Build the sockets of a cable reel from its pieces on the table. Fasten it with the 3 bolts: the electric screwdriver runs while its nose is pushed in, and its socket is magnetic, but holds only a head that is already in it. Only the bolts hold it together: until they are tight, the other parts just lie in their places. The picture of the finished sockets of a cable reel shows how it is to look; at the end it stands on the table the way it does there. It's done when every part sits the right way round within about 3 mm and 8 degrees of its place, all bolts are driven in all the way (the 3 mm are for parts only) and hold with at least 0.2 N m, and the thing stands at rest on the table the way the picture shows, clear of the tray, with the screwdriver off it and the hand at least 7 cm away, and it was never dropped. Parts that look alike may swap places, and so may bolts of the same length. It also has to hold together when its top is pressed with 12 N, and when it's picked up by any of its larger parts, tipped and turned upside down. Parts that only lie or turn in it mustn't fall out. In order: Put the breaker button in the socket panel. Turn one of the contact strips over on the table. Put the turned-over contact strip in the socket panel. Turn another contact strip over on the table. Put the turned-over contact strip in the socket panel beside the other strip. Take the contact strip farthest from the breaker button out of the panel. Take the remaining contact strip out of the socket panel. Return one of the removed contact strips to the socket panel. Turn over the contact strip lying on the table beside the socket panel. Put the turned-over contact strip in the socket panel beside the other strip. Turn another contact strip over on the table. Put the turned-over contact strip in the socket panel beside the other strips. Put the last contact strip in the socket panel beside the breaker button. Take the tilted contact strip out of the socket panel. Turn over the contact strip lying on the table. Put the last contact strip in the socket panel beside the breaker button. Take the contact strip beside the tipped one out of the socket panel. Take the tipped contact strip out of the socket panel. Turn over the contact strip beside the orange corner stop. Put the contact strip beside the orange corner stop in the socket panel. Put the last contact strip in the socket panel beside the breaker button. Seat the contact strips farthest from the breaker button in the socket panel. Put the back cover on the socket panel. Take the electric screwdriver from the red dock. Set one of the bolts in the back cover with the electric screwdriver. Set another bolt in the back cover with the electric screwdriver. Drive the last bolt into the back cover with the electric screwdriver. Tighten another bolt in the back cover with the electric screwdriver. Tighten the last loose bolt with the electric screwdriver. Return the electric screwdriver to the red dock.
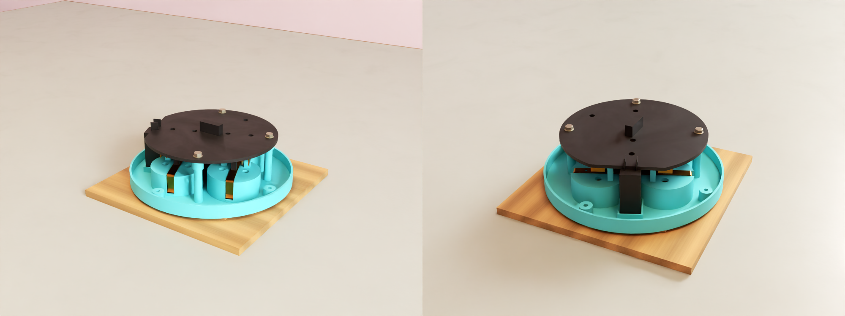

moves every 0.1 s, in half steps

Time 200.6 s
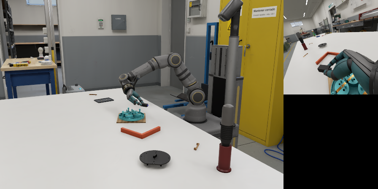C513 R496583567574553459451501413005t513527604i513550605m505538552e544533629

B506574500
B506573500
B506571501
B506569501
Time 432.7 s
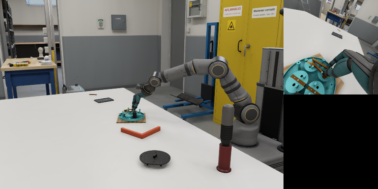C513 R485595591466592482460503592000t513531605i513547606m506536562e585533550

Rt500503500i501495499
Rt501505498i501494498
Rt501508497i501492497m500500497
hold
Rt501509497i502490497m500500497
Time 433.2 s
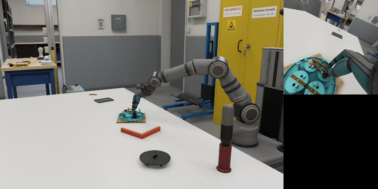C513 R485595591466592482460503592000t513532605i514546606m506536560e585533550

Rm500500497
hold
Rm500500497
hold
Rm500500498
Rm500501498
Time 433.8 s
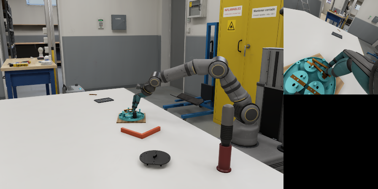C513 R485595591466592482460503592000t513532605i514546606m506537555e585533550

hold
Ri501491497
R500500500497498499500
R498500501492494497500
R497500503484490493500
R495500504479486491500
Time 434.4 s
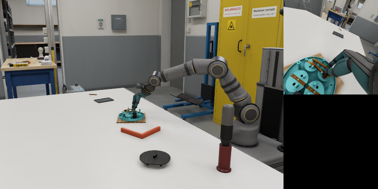C513 R485595591468592478458507591000t513532605i514546606m506537554e585534552

R496498502487492494500
R501500497517510506500
R503498492541526516500
R502496495521514509500
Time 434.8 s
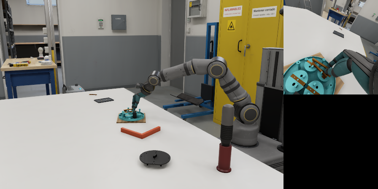C513 R484595591467593483461503592000t513532605i514545606m506537554e584534550

R496496502480488493500
R498496505480488493500e497500529
R500496500513508506500
R502494495523512510500
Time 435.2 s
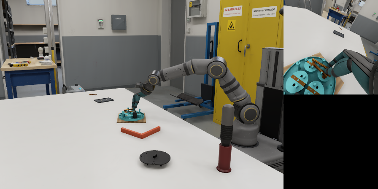C513 R484595592468593480460506591000t513532605i514545606m506537554e584534550

R500496500492494497500e494504502
R498494505480486493500
R501498502505504502500
R502494495521512509500t502509497
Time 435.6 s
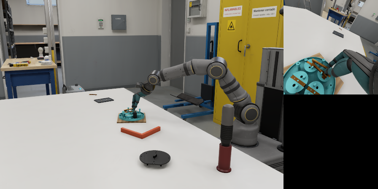C513 R484594592468593480460506591000t513532605i514545606m506537554e584534549

R501496497495496498500e499500503
R499494503478486494500
R501498502503502501500
R501494493522512511500t501509497
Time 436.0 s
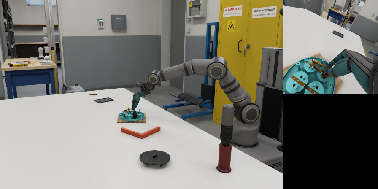C513 R485594592468593479459507591000t514532605i514545606m506537554e584534548

R498496496500498500500e498502496
R496494502478486494500
R500498504498500501500
R501496497522512511500
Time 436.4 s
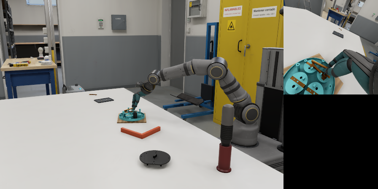C513 R485594592468592479459507591000t514532605i514545606m506537554e583534548

R499498498503500501500
R497496503479486491500
R500496504497498499500
R502494495521512509500
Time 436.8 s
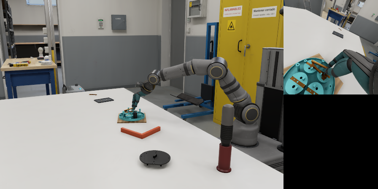C513 R485594592469593479459507591000t514532605i514545606m506537554e583534548

R500496496503500501500
R496496502477486492500
R498496505496498500500
R500494496519512510500t500507498
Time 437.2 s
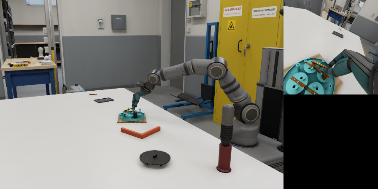C513 R485593592469593479459507591000t514533604i514544606m506537554e584534549

R500496496503500501500
R498496501480486493500
R499496503496498500500t501507498
R502494495522514511500
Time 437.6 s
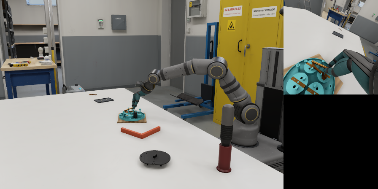C513 R485593592469593479459507591000t513533605i514544606m506537554e584534549

R500494496505502502500
R497494503479484491500
R498496505492494497500
R500496496522512511500
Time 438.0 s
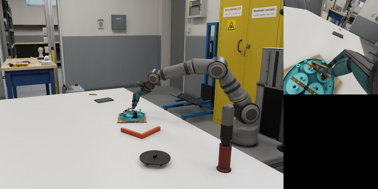C513 R485593592469593478459508591000t514533605i514544606m506537554e584534550

R500498494509506505500e504500477
R498496501478486494500
R498496505488494496500
R501494497521512509500
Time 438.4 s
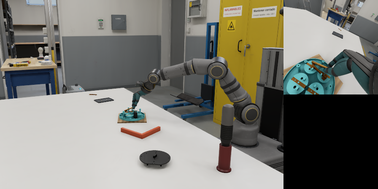C513 R485592592469592478459508591000t514533605i514544606m506537554e584534549

R500494494513506506500
R496496502480486493500
R496494506485490495500e496500523
R501496497521512509500e502500462
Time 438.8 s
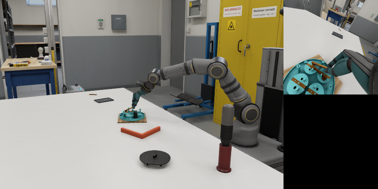C513 R484592592469592478459508591000t514533605i514544606m506537554e584534550

R503494490534520514500
R500492494516510508500
R498494501494496500500
R499496503483488494500
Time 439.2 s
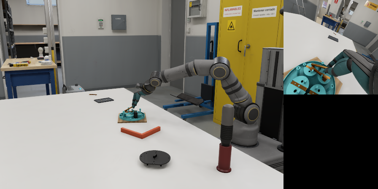C513 R484591591463592490465496594000t514533605i514544606m506537554e585534544

R499490503484490493500
R498482501
R500478500
R502478499
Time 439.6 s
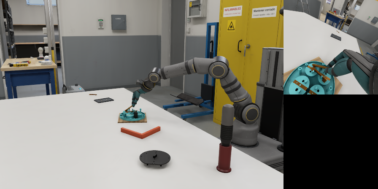C513 R484589591466593483461503592000t514533605i514544606m506537554e585533548

R500484500500498500500
hold
hold
R500498500
hold
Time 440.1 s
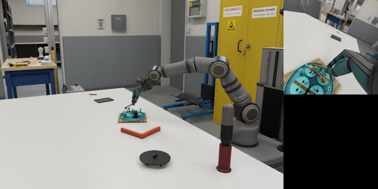C513 R484587591466593482460503592000t514533605i514544606m506537554e585533548

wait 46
R500494500
R502480499498498501500
R510466494498492501500
R530462479495478504500
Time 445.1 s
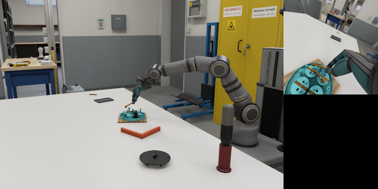C513 R485585591466592481459503591000t514533605i514544606m506537554e587532549

R551468462490462508500
R569480446487448512500
R578488436484440513500
R582492430484434513500
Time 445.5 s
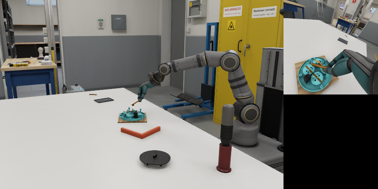C513 R495581583468589467437506578000t514533605i514544606m506537554e601525553

R584494429484432513500
R583500428484432513500
R579514429482432514500
R569538437481434512500
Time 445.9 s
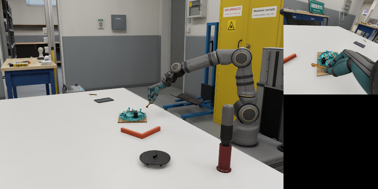C513 R509581571478583449412506548000t514533605i514544606m506537554e614522554

R558560451483440511500
R537574468487454510500
R518574482490470508500
R506562493495482504500
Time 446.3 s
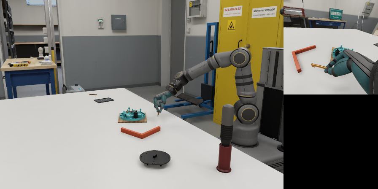C513 R517591563490578438402503521000t514533605i514544606m506537554e611523555

R501544497496490502500
hold
hold
hold
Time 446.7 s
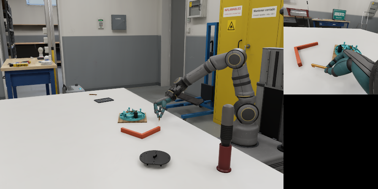C513 R517597563492577436401503516000t514533605i514544606m506537554e607524556

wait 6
R500508500
R501518502
R501526502
R498528501
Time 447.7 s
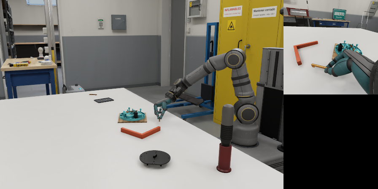C513 R517599563492577436401503516000t514533605i514544606m506537554e606524556

R498522501
hold
hold
hold
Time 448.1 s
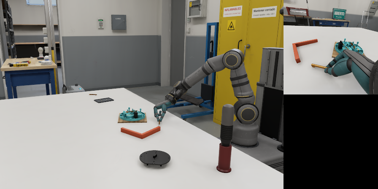C513 R517602563492577436401503516000t514533605i514544606m506537554e604525557

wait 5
R500502500
R498504501
R498508501
R498508501
R499508498
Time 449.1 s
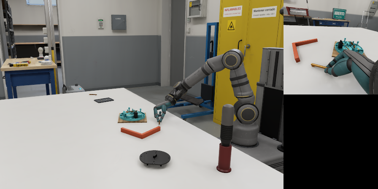C513 R517603563492577436401503516000t514533605i514544606m506537554e603525557

R499508498
R500500500
Rt500508497
hold
hold
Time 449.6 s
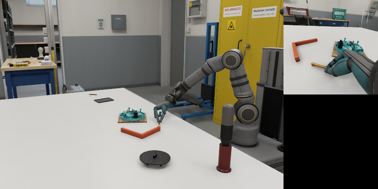C513 R517603563492577436401503516000t514534604i514544606m506537554e603525557

hold
hold
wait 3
Rt500507498
R499500498t500503499i500497499
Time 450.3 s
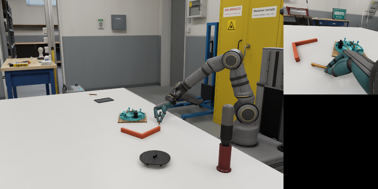C513 R517603563492577436401503516000t514534604i514544606m506537554e603525557

Rt500499500i500501500
hold
Rt500498500i500501500
Rt500498500i500502500
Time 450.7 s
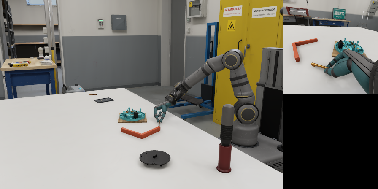C513 R517603563492577436401503516000t514532605i514546606m506537554e604525557

Rt500497500i500503500
Rt500492500i499509500m500499503
Rt499492500i498509499m500499506
Rt499495500i498508499
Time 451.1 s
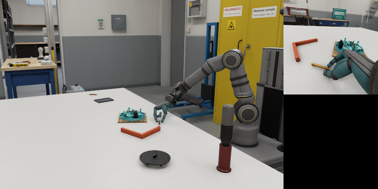C513 R517603563492577436401503516007t513525605i513552605m506536558e604525557

Rt499500500i498506499m500501503
Rt500503500i500502500m500500503
Rt500507499i501495500m500500501
Rt500508498i501493499m500500498
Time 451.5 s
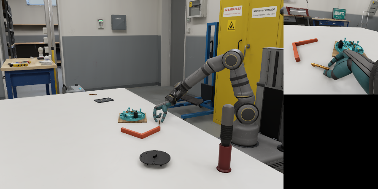C513 R517603563492577436401503516004t513528604i513553605m506537561e604525557

Rm500500497
Rt500504499i500496499m500500497
Rt499495501i499503501m500499503
Rt499496501i499505501m499500504
